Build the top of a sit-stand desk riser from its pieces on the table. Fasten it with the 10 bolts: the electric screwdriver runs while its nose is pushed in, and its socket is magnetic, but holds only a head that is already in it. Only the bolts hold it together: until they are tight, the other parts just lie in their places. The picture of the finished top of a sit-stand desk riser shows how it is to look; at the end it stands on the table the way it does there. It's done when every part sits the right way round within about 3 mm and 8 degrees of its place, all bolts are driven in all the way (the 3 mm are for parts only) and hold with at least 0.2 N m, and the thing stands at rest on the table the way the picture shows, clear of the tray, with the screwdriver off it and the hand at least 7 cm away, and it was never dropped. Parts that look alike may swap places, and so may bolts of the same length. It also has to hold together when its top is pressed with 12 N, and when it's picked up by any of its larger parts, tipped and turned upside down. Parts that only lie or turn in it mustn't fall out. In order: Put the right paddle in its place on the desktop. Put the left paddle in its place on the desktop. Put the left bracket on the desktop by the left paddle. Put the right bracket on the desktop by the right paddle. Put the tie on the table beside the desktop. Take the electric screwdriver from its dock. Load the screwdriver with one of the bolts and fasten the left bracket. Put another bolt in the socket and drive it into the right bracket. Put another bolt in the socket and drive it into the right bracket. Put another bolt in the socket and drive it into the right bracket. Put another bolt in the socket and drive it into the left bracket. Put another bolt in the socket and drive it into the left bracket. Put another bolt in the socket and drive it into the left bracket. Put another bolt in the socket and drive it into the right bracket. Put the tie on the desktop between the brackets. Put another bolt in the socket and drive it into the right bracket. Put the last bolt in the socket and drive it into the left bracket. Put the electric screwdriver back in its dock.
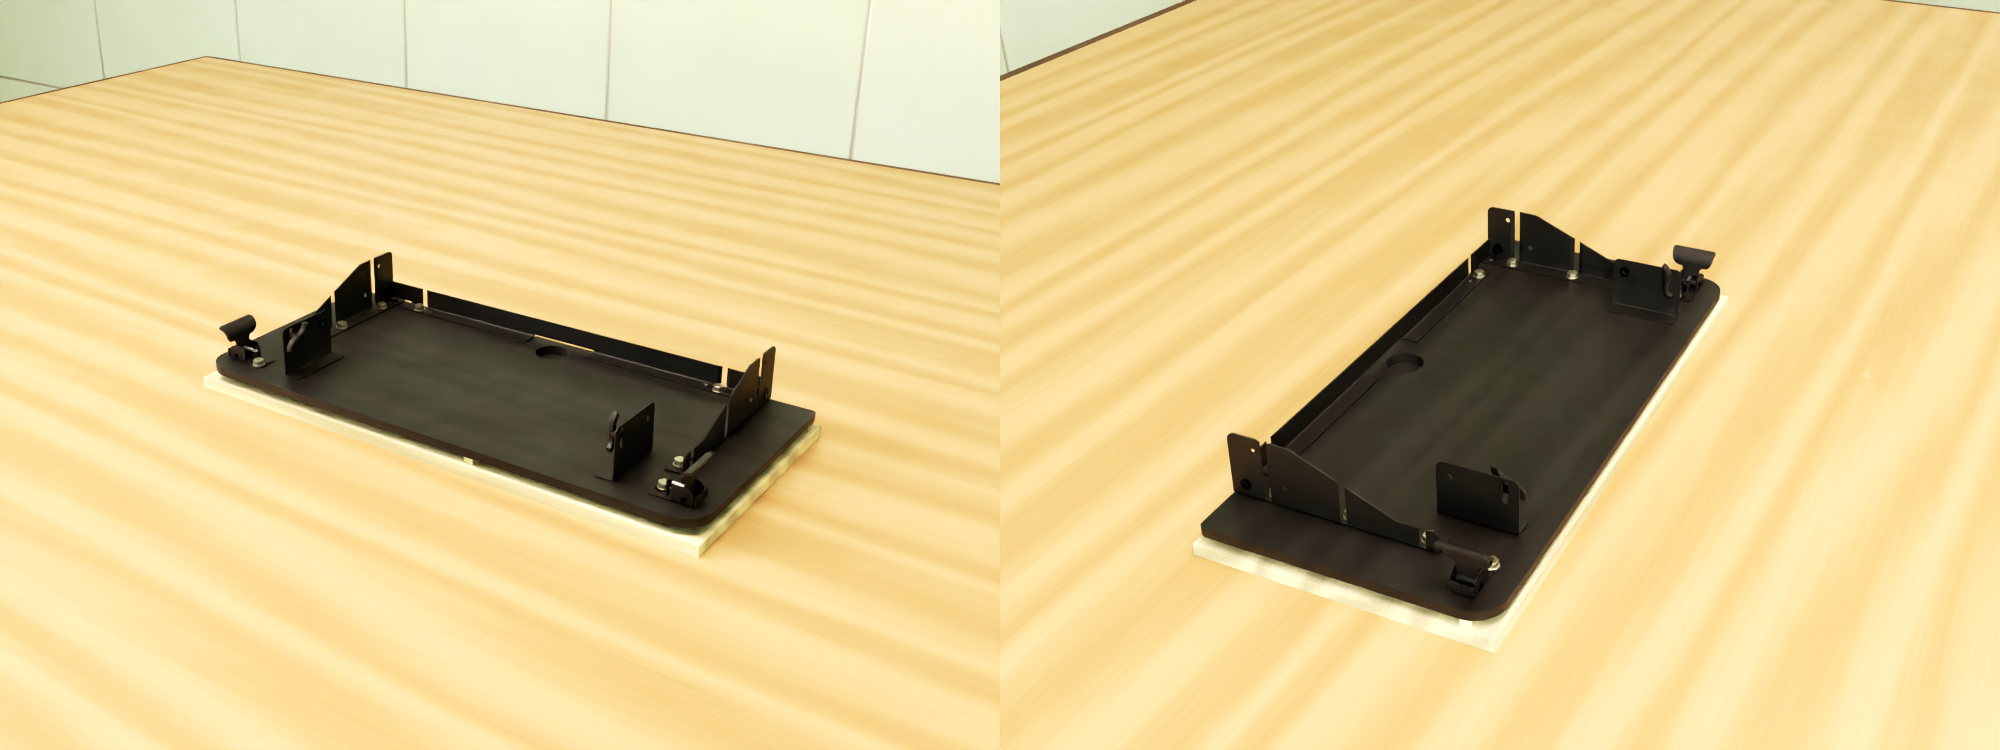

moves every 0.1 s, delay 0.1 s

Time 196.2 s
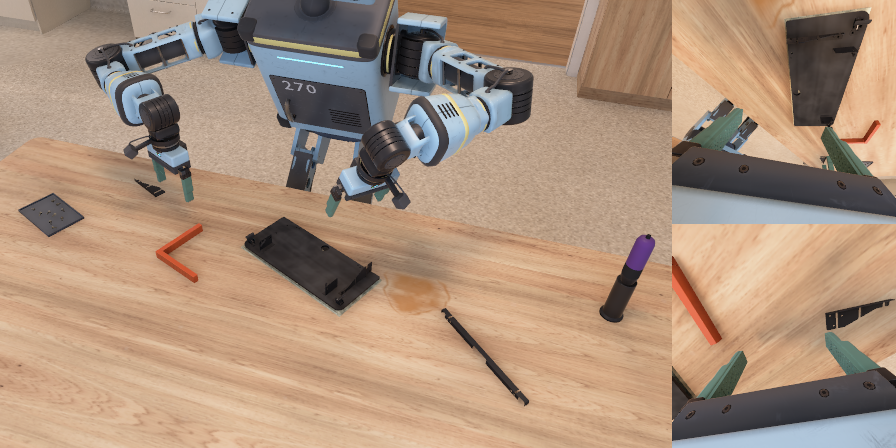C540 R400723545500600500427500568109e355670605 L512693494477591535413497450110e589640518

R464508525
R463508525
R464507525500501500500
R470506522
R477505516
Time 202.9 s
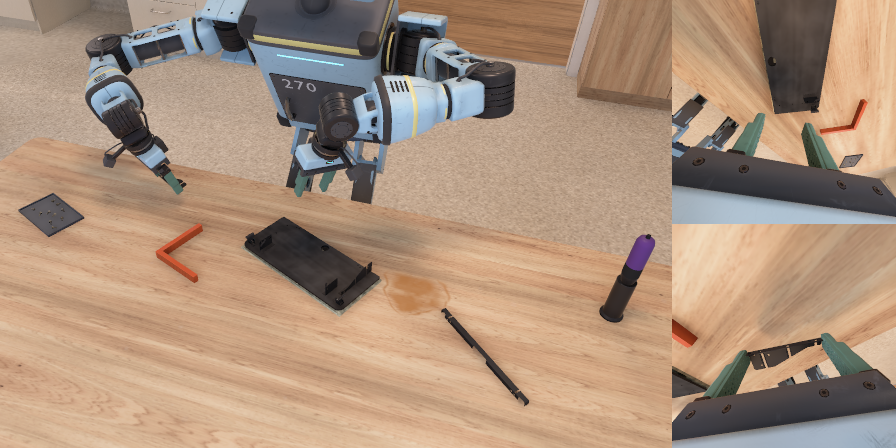C540 R399722552532593520436506576100e353668612 L486693507472595516416484448051e577634514

R541481478514505484500 L457500521491498503482
R541480479514504484500 L458500521491498502500
R540480479514504483500 L458501521491498502497e458485502
R540480479514504483500e519510467 L458502521491498502500
R540479479515504484500 L460501521491498502500
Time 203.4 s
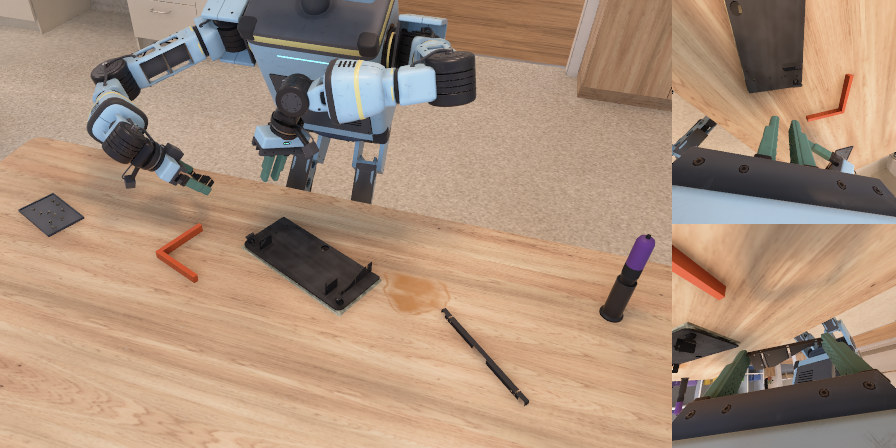C540 R421712540561569538444503583100e362675591 L463694519469595498419472449016e555627513

R539479479514504485500 L469499517493498502500
R536483482514503486500 L479501511495499501500
R528485485511502489500 L489500505
R519489489507501492500
R510495495504501496500 L500500500500500501500
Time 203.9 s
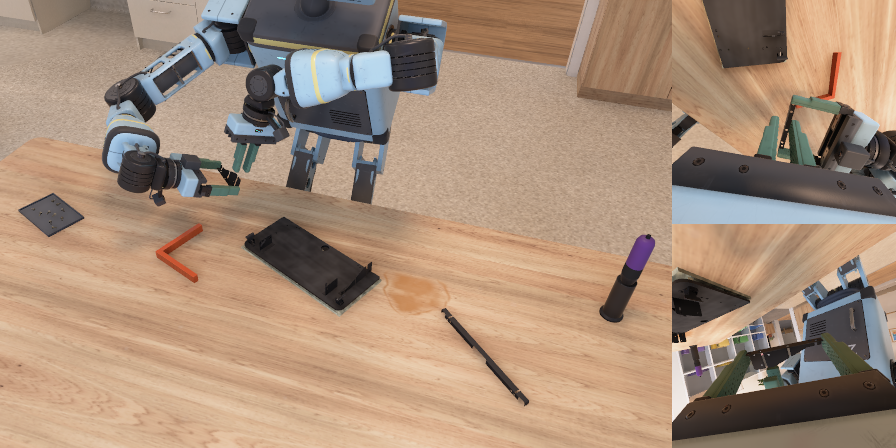C540 R441701529578539549449495586100e375680576 L448694526467594487420465451016e538623516

hold
hold
R499500500
hold
hold
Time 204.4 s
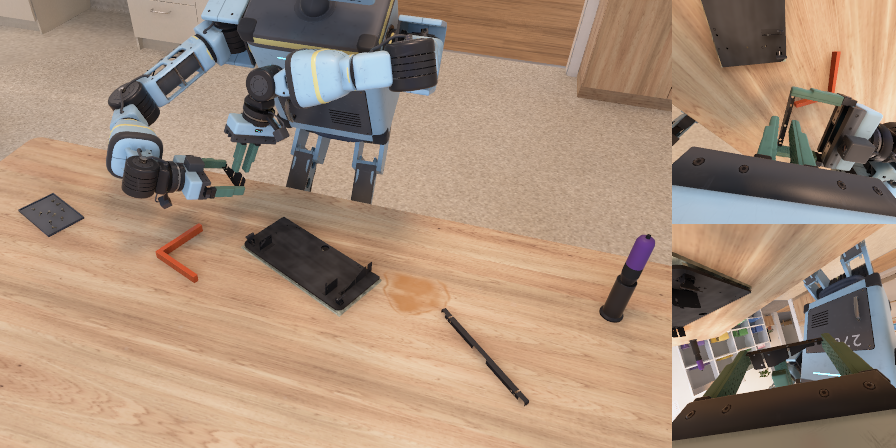C540 R443700528580534550449494586100e377681574 L448694526466593486421464451016e538623516

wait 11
L498503500
L496507499501500499500
L496508499
L497506499
L498505500
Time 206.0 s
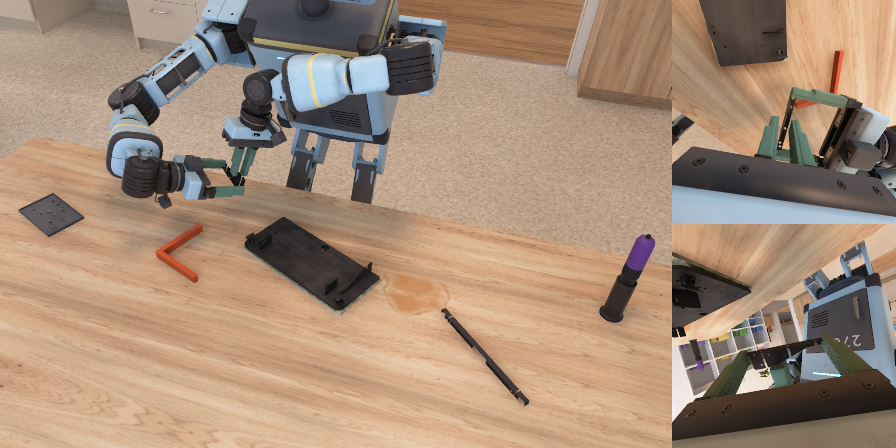C540 R443700528580534550449494586100e377681574 L446697526467594487420466450016e537625516

L498505500
L498504500
L499502499
L500501499
hold
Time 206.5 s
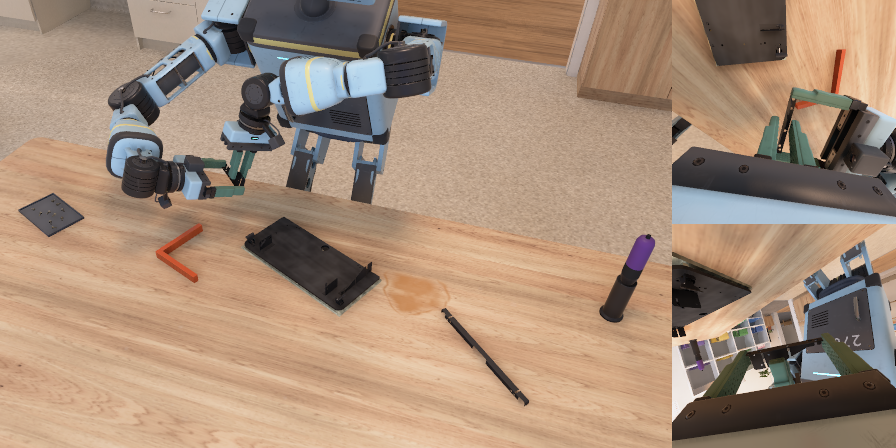C540 R443700528580534550449494586100e377681574 L445699526467594487420466450016e535626515

L500501500
L500501500500500500484
hold
hold
hold
hold
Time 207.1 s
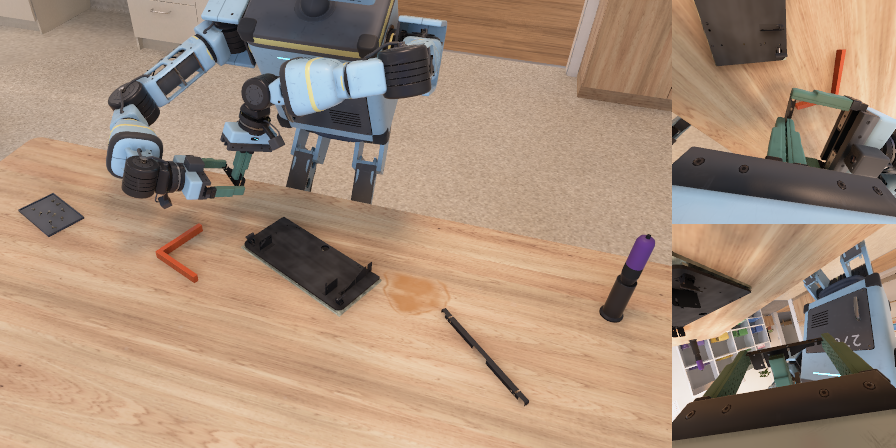C540 R443700528580534550449494586100e377681574 L445699526467594487420465450000e535626515

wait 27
R500500500500500500514
hold
hold
hold
hold
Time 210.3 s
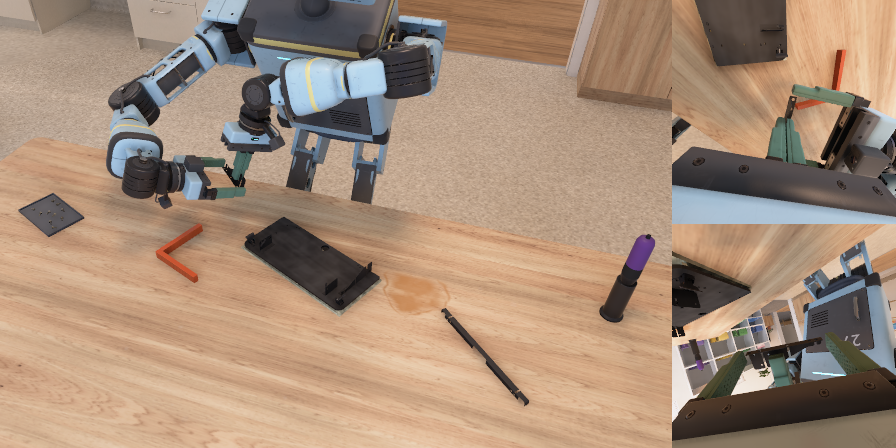C540 R443700528580534550449494586110e377681574 L445699526467594487420465450000e535626515

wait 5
R498499499
R492497495
R485495492499500501500
R478497492496500505500
R473502494493500511500
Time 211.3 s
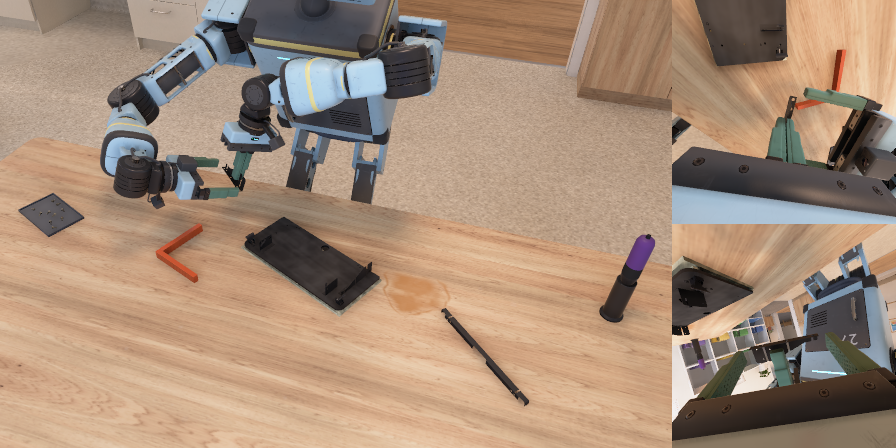C540 R439699526579536549449494586110e377679574 L445699526467594487420465450000e535626515

R471509498490500517500
R471514502487500521500 L501501500501498500500
R470515502486500523500 L504503499503493500500
R469514502486500524500 L507506498505487499500
R470513502486500523500 L510509497507480499500
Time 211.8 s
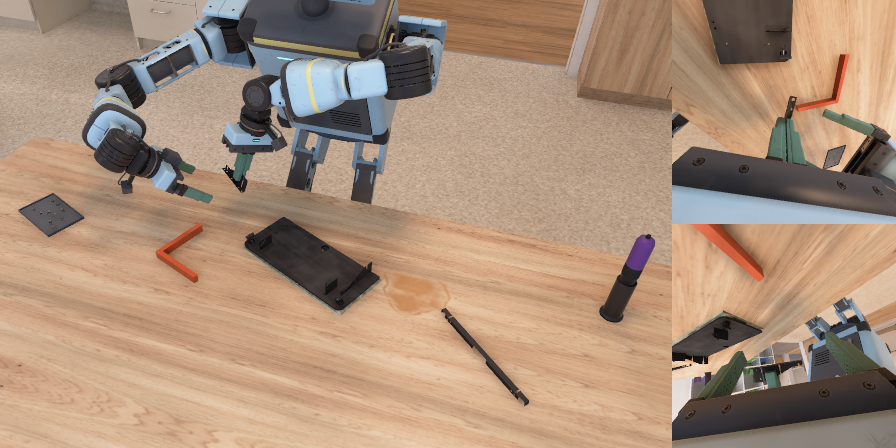C540 R423705525560571537451496587110e370671578 L446700525468594488424467443000e536627515

R473510502488500519500 L512511496509475498500e503501499
R480507501491500515500 L513512496510473498500
R488505500494500510500 L512512496509472498500
R494502500 L513513496509472497500
L513513496508471497500
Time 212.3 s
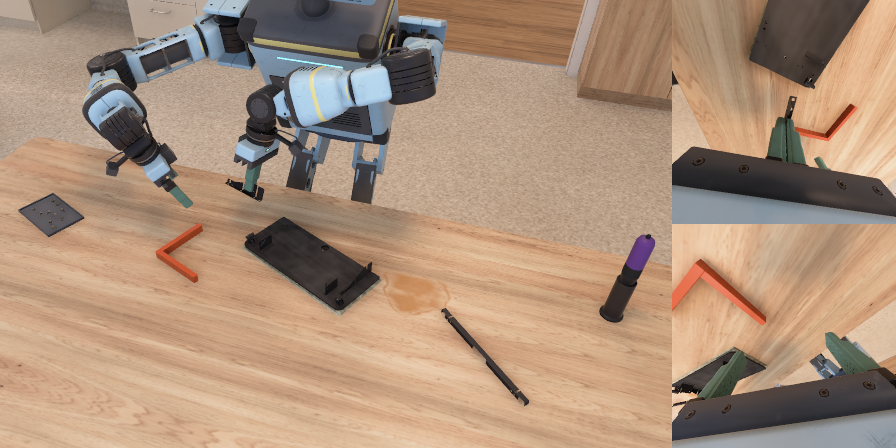C540 R412709526537590522452497588110e363665585 L453706523477597490461482410000e537628514

L513512496507471497500e501501499
L513512497507471497500
L513512497507471497500
L514514497506471496500
L513512496505471496500e500500500
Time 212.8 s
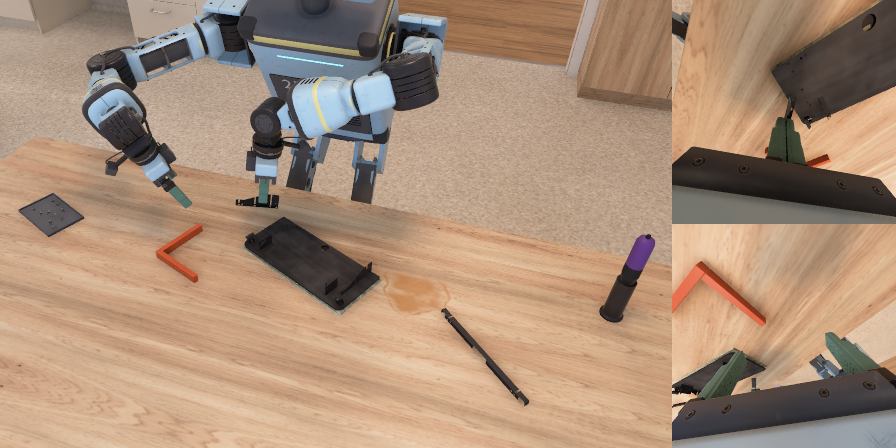C540 R411709526537590523452497588110e363665585 L461713521487599494515496401000e539631513

L513512497504471496500
L513512496504471496500
L513513496504472496500
L512513497503474496500
L510514498502479496500
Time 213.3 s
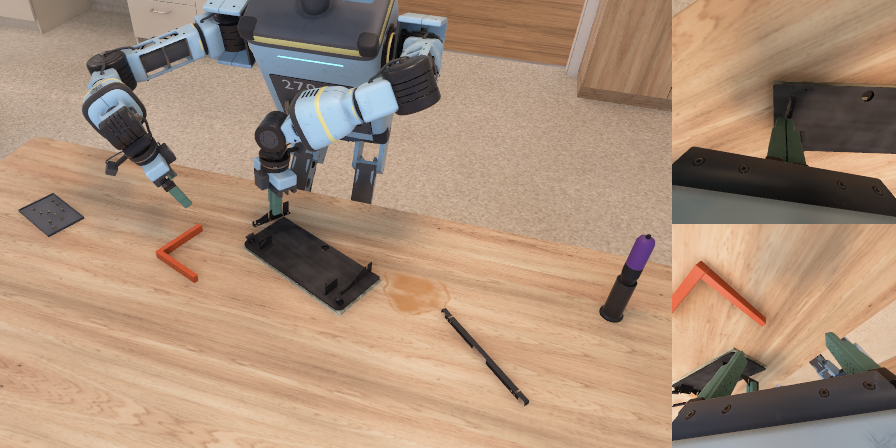C540 R411709526537590523452497588110e363665585 L468720519497600498564500423000e539632513

L505515499501489498500
L501513500
L500507500
hold
hold
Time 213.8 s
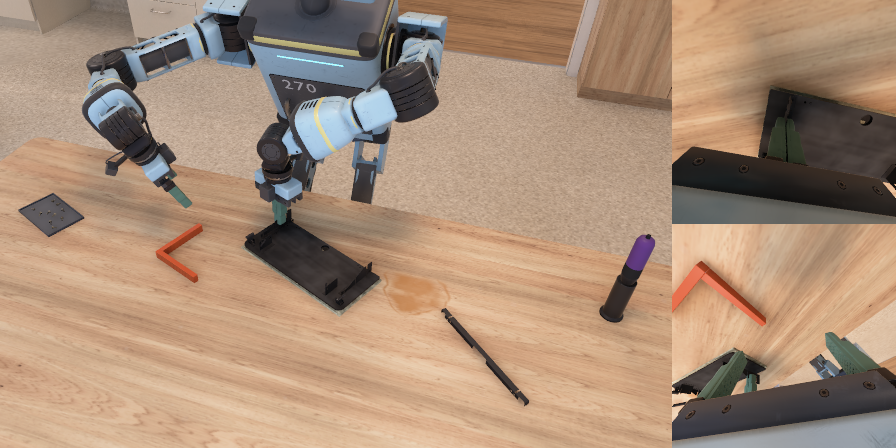C540 R411709526537590523452497588110e363665585 L470726519500600499574499433000e538636512

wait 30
L500502501
L499504502
L499505502
L500505501500499500500
L500504500e497499501
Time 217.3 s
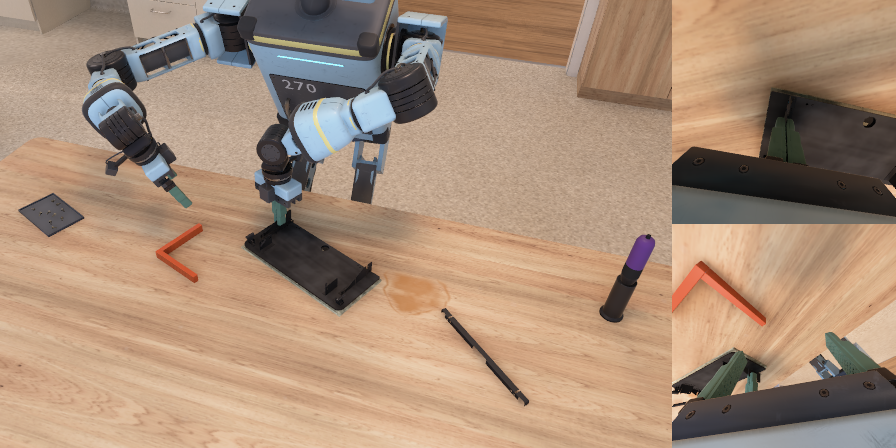C540 R411709526537590523452497588110e363665585 L470728520500600499574499433000e538636512

L500503499
R500500500 L500504499
hold
L500504500
hold
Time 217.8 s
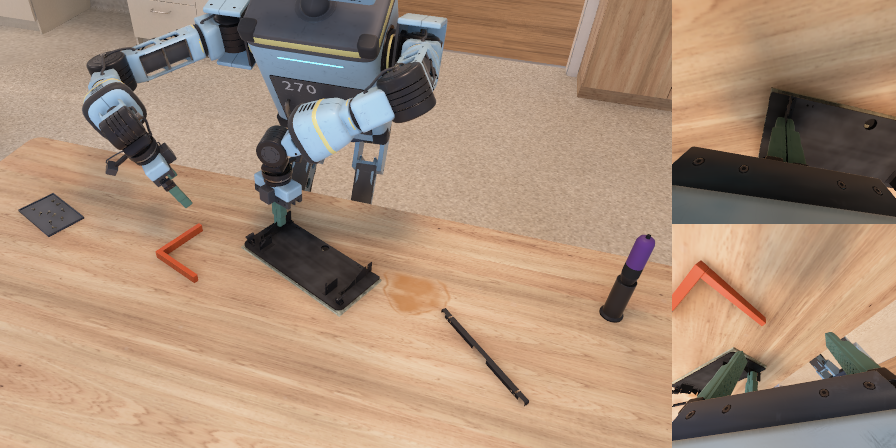C540 R412709526537590523452497588110e363665585 L470728520500600499575499434000e537636512

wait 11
L500503499
hold
hold
hold
hold
hold
hold
hold
hold
L500502499
hold
L500501498
hold
hold
L500500500500501500500
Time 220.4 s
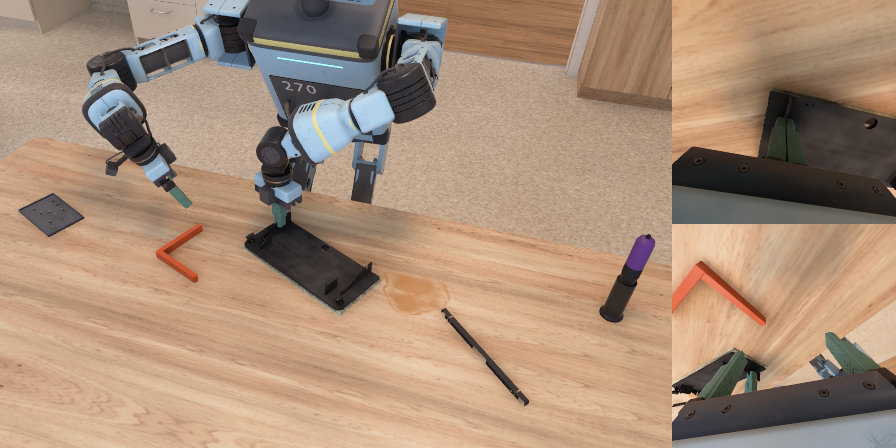C540 R412709526537590523452497588110e363665585 L469729519500600499575499434000e537636512

hold
hold
hold
hold
hold
hold
L500501501
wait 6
L501501500500499500500
hold
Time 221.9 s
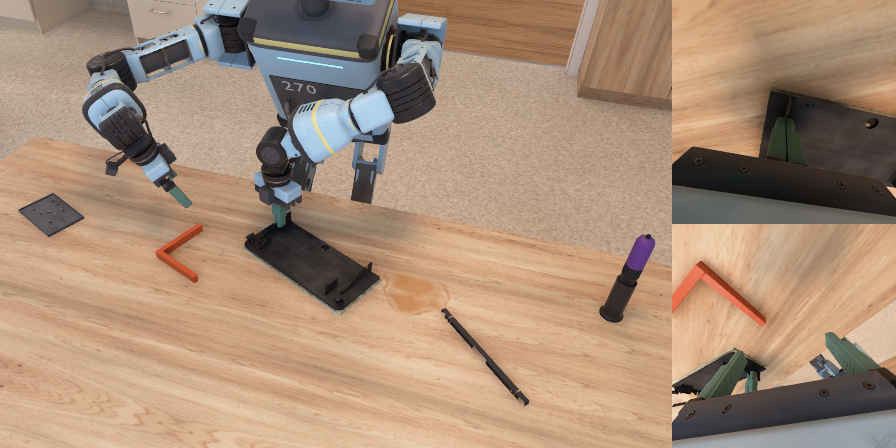C540 R412709526537590523452497588110e363665585 L469729519500600499574499433000e537636512

L501501500500500500514
L501501501500500500507
hold
hold
L499499499
hold
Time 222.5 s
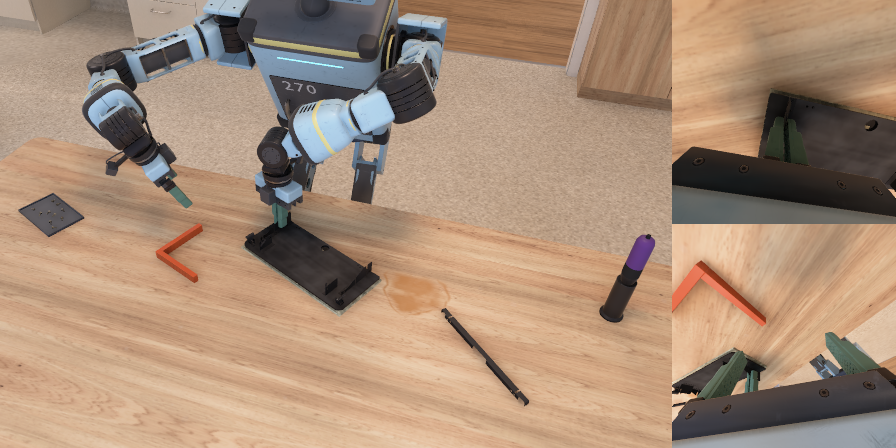C540 R412709526537590523452497588110e363665585 L470729520500600499575499434004e537636512

hold
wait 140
L500498500500500500514
L501491500
L502483499
L504476497500499500500
